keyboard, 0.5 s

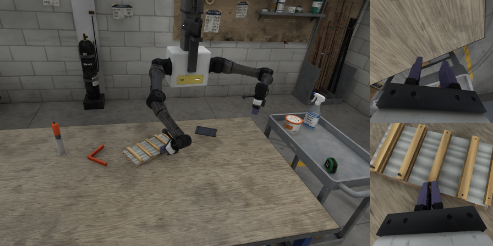R -71 931 1136, -67 66 34, 38 -9 92, 6. L 547 800 1448, 0 100 0, 45 0 89, 39. Base. Camera 969, 4 54 84, 100 -6 0

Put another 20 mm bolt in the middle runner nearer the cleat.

R> f2 i1 j1 z15
